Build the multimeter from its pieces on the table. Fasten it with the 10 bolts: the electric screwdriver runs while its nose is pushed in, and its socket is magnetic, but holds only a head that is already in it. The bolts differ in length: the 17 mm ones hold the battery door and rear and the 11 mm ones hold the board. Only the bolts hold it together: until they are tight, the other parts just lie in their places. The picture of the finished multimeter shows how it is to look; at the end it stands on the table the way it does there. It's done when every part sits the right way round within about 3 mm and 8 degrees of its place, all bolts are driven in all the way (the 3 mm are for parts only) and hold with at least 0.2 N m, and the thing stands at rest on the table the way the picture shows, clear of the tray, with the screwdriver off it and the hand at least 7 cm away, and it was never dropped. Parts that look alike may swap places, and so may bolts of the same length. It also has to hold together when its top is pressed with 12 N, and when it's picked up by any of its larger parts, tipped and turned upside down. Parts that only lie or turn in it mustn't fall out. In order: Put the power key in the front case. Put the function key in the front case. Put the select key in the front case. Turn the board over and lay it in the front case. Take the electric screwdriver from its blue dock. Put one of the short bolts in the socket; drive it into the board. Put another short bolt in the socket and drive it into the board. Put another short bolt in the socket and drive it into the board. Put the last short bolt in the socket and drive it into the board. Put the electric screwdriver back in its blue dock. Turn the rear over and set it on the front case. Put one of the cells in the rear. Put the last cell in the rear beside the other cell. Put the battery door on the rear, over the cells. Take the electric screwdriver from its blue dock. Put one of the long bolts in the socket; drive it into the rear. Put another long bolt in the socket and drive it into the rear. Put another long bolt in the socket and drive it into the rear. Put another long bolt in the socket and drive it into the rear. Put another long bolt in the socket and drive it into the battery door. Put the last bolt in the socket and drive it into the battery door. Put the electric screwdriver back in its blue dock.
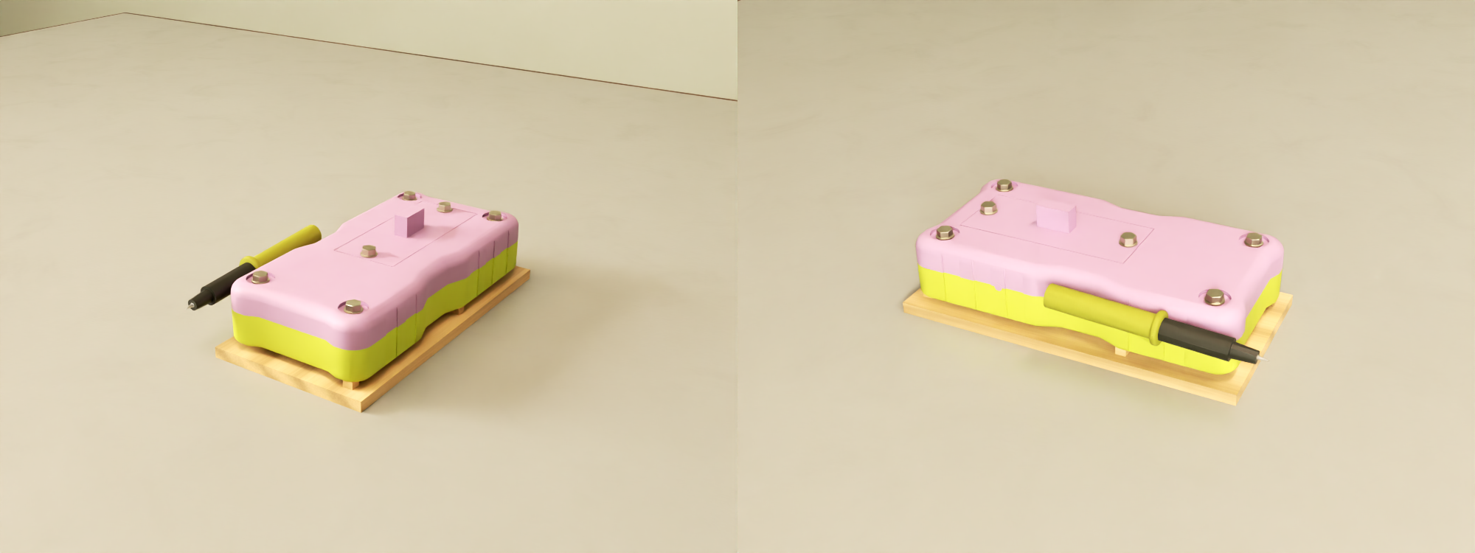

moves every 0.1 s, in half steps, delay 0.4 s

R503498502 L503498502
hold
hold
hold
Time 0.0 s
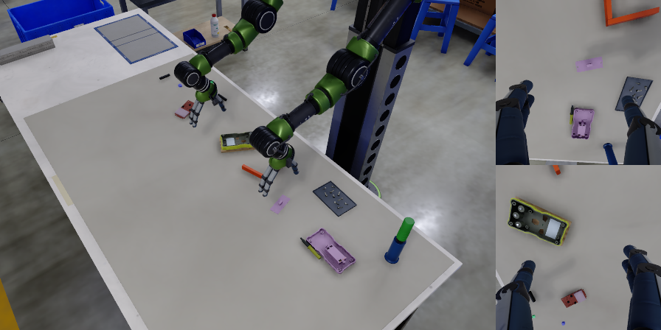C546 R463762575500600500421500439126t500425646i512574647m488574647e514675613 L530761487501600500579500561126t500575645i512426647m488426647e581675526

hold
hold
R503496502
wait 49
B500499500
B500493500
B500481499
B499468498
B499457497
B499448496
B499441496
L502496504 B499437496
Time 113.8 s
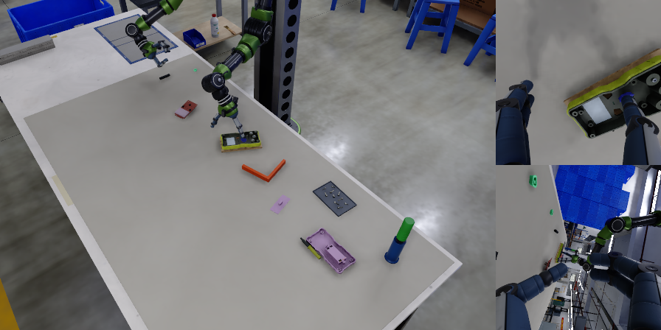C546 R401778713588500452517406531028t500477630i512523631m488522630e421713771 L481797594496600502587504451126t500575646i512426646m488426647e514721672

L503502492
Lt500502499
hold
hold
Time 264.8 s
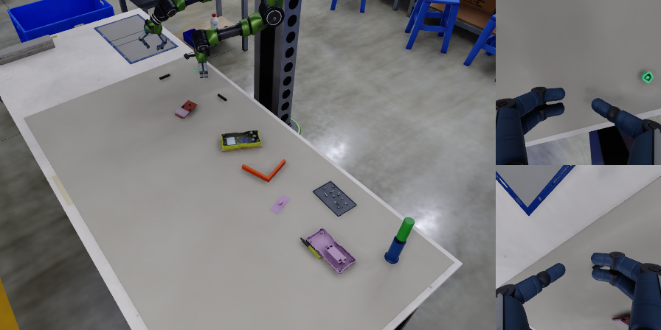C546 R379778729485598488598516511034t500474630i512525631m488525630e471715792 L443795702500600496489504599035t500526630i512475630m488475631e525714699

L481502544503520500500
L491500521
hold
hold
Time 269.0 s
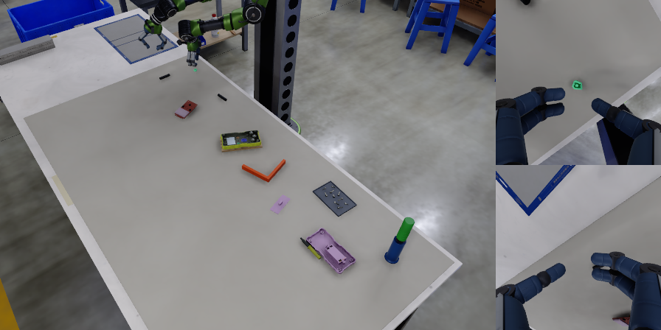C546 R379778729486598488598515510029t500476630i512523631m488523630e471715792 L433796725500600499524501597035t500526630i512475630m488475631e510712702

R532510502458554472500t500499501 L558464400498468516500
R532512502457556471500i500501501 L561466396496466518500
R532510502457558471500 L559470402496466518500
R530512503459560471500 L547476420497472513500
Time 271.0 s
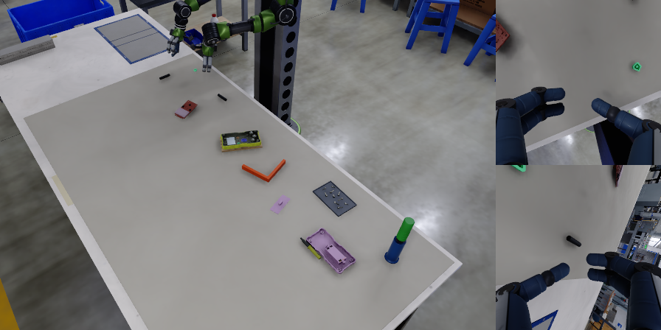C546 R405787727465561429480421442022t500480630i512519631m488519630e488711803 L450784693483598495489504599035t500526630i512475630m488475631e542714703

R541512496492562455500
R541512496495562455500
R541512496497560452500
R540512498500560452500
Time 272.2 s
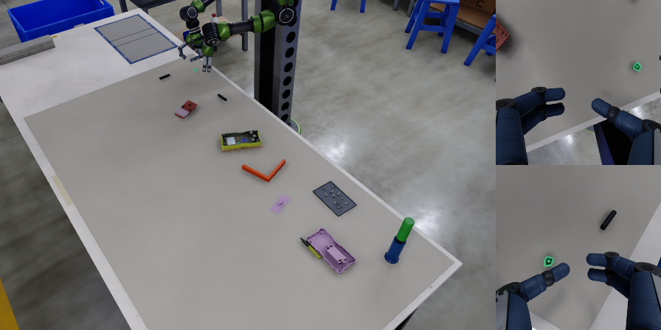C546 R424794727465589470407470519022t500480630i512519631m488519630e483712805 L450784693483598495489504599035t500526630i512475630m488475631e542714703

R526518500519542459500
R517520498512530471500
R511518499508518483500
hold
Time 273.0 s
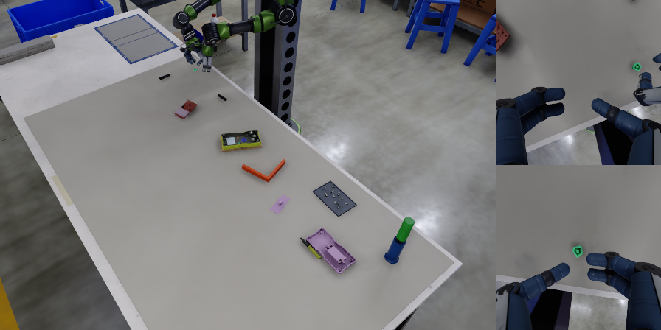C546 R433800726503600497422504563022t500480630i512519631m488519630e475714796 L450784693483598495489504599035t500526630i512475630m488475631e542714703

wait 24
R500504500
R498512499
R495522496
R494530498
R496530499
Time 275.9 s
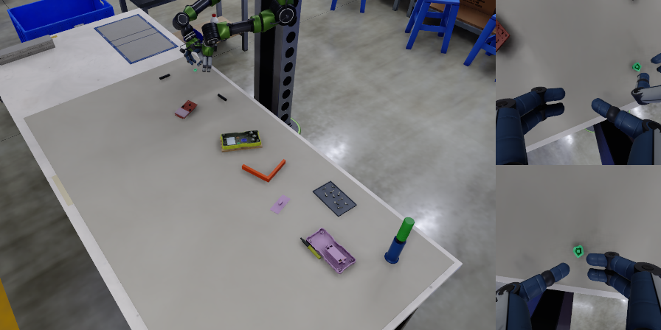C546 R433800726503600497423504563022t500480630i512519631m488519630e475714796 L450784693483598495489504599035t500526630i512475630m488475631e542714703

R497524500
R500514500500502500500
hold
R502502501
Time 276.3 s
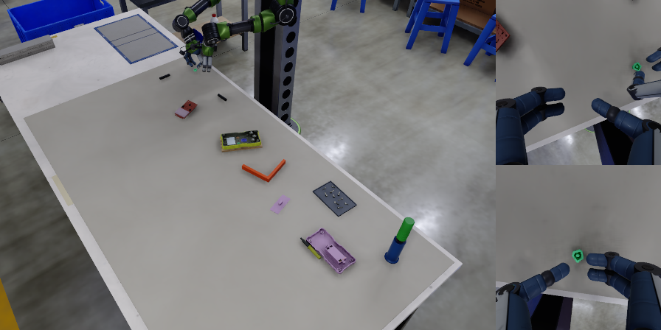C546 R432805725503600497423504563022t500480630i512519631m488519630e472714794 L450784693483598495489504599035t500526630i512475630m488475631e542714703

hold
hold
hold
hold
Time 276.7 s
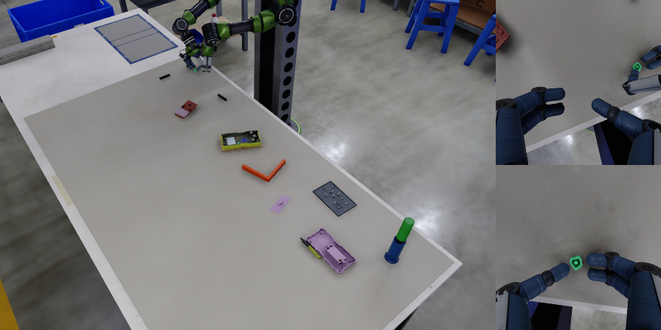C546 R432807725503600497423504564022t500480630i512519631m488519630e472714793 L450784693483598495489504599035t500526630i512475630m488475631e542714703

hold
R502500501
hold
R503502500
hold
R504502498
R503502500
R503504500
R502504501
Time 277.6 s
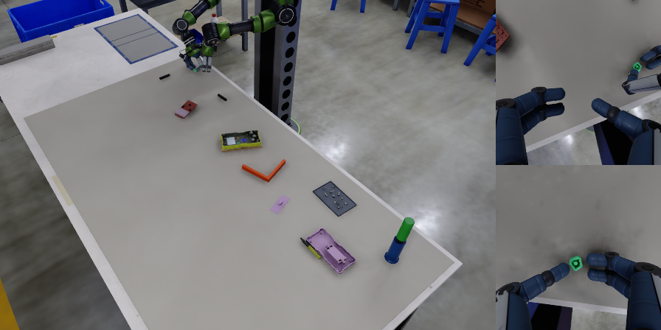C546 R432807725503600497423504564022t500480630i512519631m488519630e472714793 L450784693483598495489504599035t500526630i512475630m488475631e542714703

R502504501
R502498501
hold
hold
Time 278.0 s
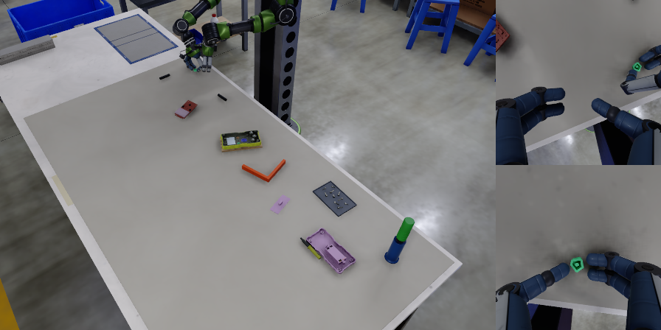C546 R432808725503600497423504564022t500480629i512519631m488519630e471714793 L450784693483598495489504599035t500526630i512475630m488475631e542714703

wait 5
R502496504
R501494506
hold
hold
hold
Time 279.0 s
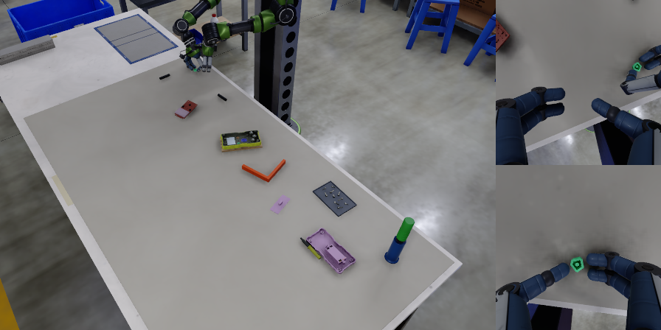C546 R432808725503600497423504564022t500480630i512519631m488519630e471714793 L450784693483598495489504599035t500526630i512475630m488475631e542714703

Rt500504500i500496500m500496500
Rt500505500i500495500m500495500
Rt500505500i500495500
Rt500505500i500495500m500495500
Rt500505500i500495500m500495500
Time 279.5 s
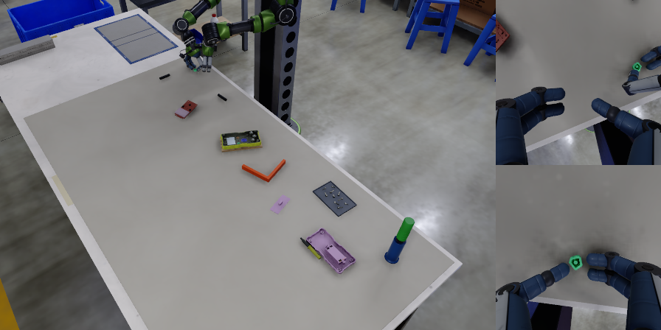C546 R432807726503600497423504564021t500481630i512518631m488518630e472714793 L450784693483598495489504599035t500526630i512475630m488475631e542714703

Rt500505500i500495500m500495500
Rt500501500i500500499m500495500
Ri500500499m500495500
Rm500495500
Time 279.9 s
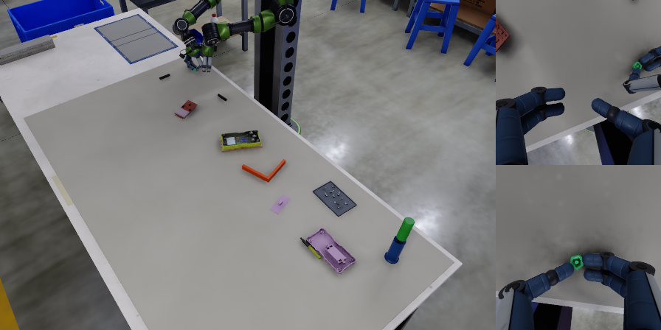C546 R432807726503600497423504564008t500487630i512512631m488512630e472714793 L450784693483598495489504599035t500526630i512475630m488475631e542714703

Rt500502499i500499500m500500499
Rt500504498i500498499m500500499
R502498501i500497499
hold
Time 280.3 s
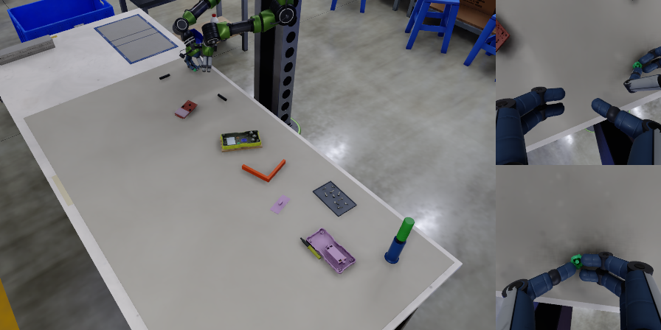C546 R432807726503600497423504564004t500488630i512512630m488506631e472714793 L450784693483598495489504599035t500526630i512475630m488475631e542714703

R500496500
hold
R501494498
R501494498
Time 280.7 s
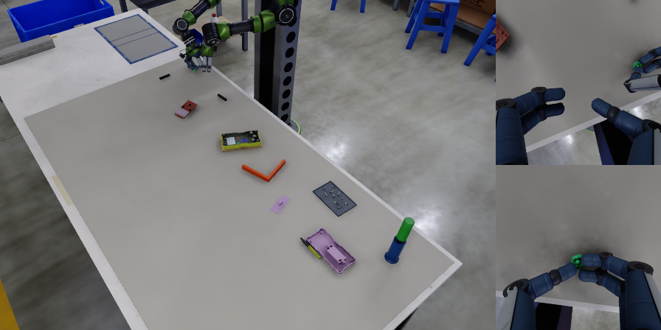C546 R432807726503600497423504564002t500490629i512512630m488507630e472714793 L450784693483598495489504599035t500526630i512475630m488475631e542714703

R503492500
R502492501
hold
R502496501
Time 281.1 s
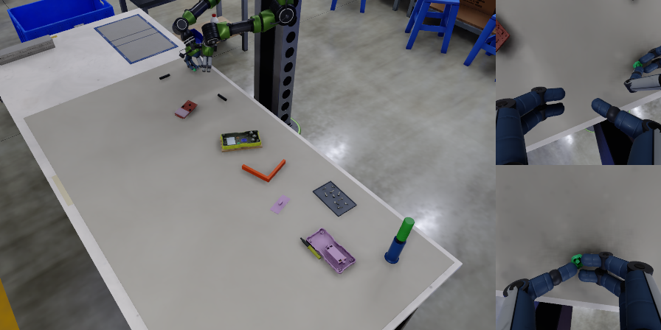C546 R432806725503600497423504564002t500490629i512512630m488507630e472714793 L450784693483598495489504599035t500526630i512475630m488475631e542714703

hold
hold
hold
hold
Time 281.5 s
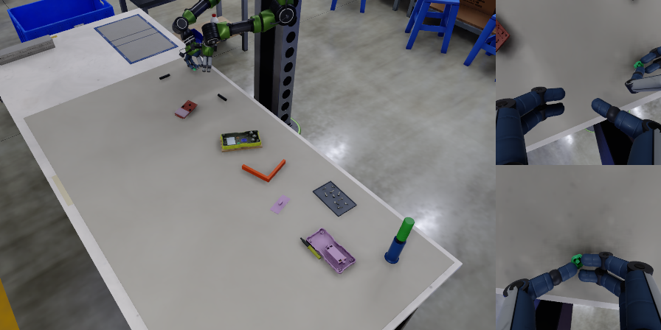C546 R432805725503600497423504564002t500490629i512512630m488507630e472714794 L450784693483598495489504599035t500526630i512475630m488475631e542714703

hold
hold
hold
hold
hold
hold
Ri500496498
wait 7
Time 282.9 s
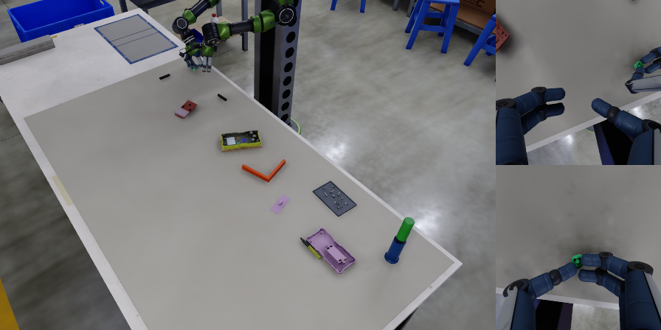C546 R432805725503600497423504564002t500490629i512512630m488507630e472714794 L450784693483598495489504599035t500526630i512475630m488475631e542714703

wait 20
R502498501t500502499
R502488501 L500498490500498500500
R503474502m500499500 L500498474500494500500
R503452502 L496496446500488500500
R503434502 L494496419500482500500
R502422504 L492496400500476500500
R500420503 L490498390499474502500
R498432499 L488496389499472502500
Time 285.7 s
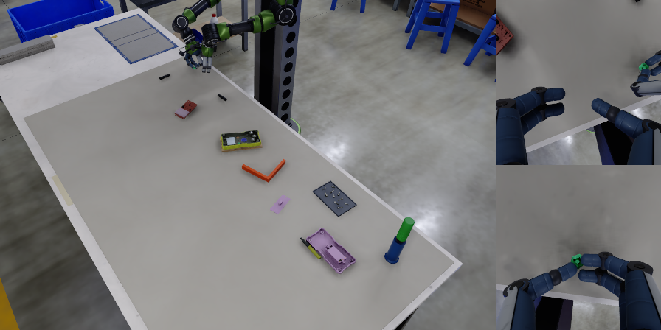C546 R432801725503600497423504564002t500490629i512512630m488506630e474714795 L449784689484598494486503599035t500526630i512475630m488475631e541714703

R500452497 L489496387497474500500
R500472497 L489494387498474499500
L489492387498474499500
L486490388498472499500
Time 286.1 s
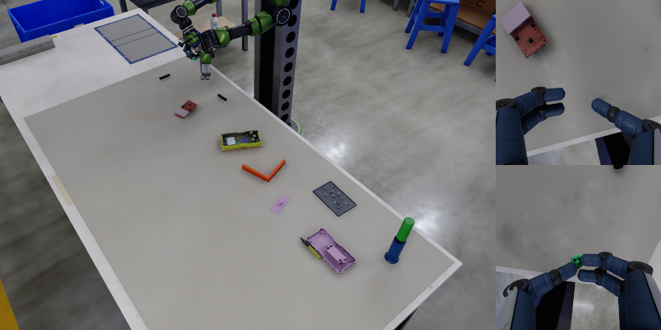C546 R432788726503600497423504564002t500490629i512512630m488506630e477714798 L447783671484598492471503596035t500526630i512475630m488475631e535715701

L486488388497472500500
L487490390499474502500
L489492397499476502500
L491494417500480500500
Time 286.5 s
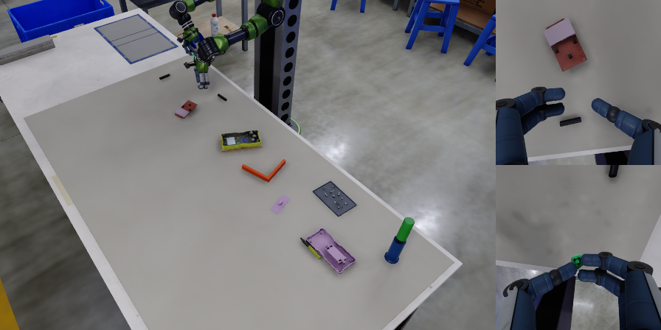C546 R432785725503600497423504564002t500490629i512512630m488506630e477714798 L445782651486598490457503590035t500526630i512475630m488475631e527714695

L494496442498486499500
L496498469
hold
hold
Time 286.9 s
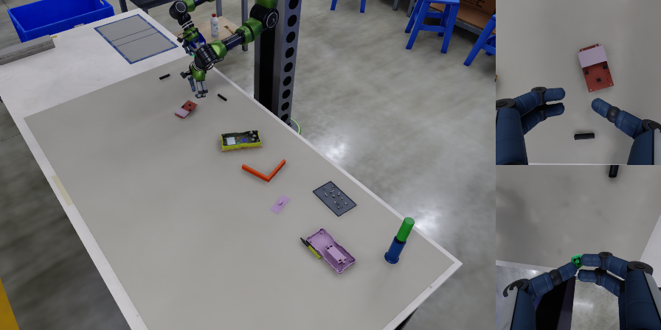C546 R432785725503600497423504564002t500490629i512512630m488506630e477714798 L443781633487598488444503583035t500526630i512475630m488475631e519712686

hold
hold
R502500501
hold
